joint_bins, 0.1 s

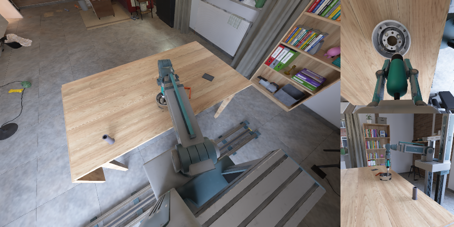R joints 14 97 23 22 4 -94 82, 552 -114 197, 7 4 -100, -99 11 -7, 34. Torso joints 630. Base. Camera 14 136 845, 45 -26 -85, -50 -87 0

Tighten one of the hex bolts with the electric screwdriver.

128 128 128 128 128 128 128 1 128 128 128 128
